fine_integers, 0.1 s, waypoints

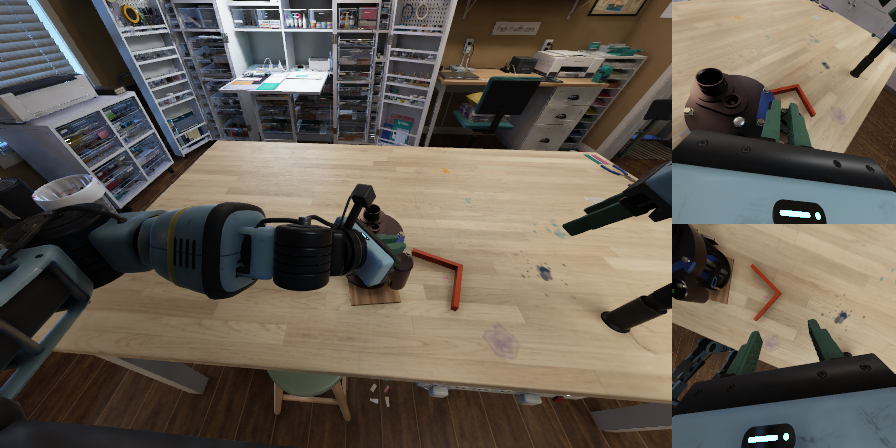R 498 -373 272, 31 22 -93, 57 -82 0, 64. L 486 -83 196, 54 -69 -49, -79 -62 -1, 11. Base. Head 4 45. Camera 208 6 517, 71 5 -70, 8 -100 0
49833,-37287,27187,-28372,-8953,-5535,6439,48649,-8267,19553,21428,-10483,12657,1061,0,0,0,771,7790

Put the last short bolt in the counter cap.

49886,-37274,27157,-28350,-8962,-5527,6439,48660,-8259,19446,21422,-10427,12606,0,0,-12,-1,608,7782
